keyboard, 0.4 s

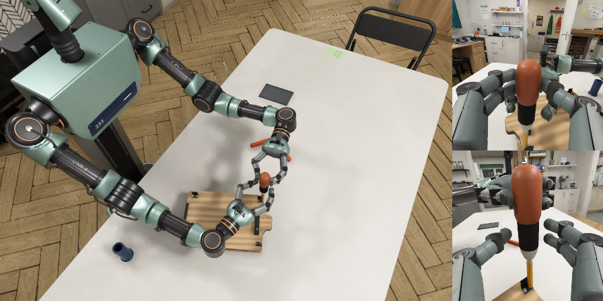R 71 872 434, 66 -1 75, 75 0 -66, 43, tips 0 -31 145, 12 29 146, -12 30 147. L 81 823 445, -37 5 -93, -93 0 37, 27, tips 0 23 145, 12 -21 146, -12 -21 146. Base. Camera 1088, -4 83 56, 100 5 0

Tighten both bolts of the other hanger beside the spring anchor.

R> f6 q1 L> f5 q1 x15
